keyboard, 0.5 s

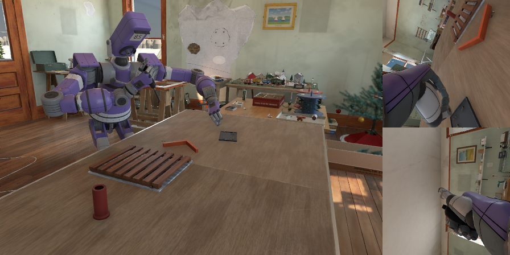R -183 83 1295, 43 -66 62, 70 -18 -69, 0, tips 67 95 79, 21 34 77, 5 30 65, -11 30 63. L 159 406 1365, 45 85 -26, 21 18 96, 0, tips 17 -40 106, 19 -52 108, 7 -45 63, -10 -43 56. Base. Camera 1237, 1 29 96, 100 -2 0

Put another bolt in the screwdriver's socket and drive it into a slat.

L> a41 r11 s25 k1 e10 l17
